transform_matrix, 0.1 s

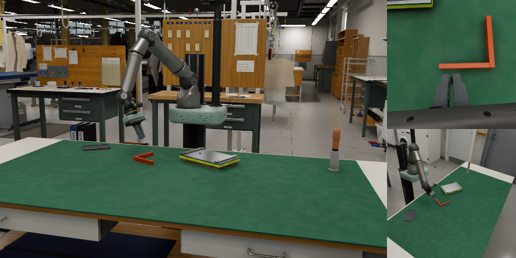R 474 -139 105, 13 48 -87, 93 -37 -6, 6. Base. Camera 2299 567 532, -95 -23 -20, -23 97 1
matrix: 0.348 0.929 0.130 0.474 0.799 -0.366 0.477 -0.139 0.490 -0.062 -0.869 0.105; gripper: 0.006
base: 0.000 0.000 0.000

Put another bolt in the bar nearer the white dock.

matrix: 0.369 0.925 0.094 0.488 0.839 -0.375 0.395 -0.088 0.400 -0.067 -0.914 0.109; gripper: 0.000
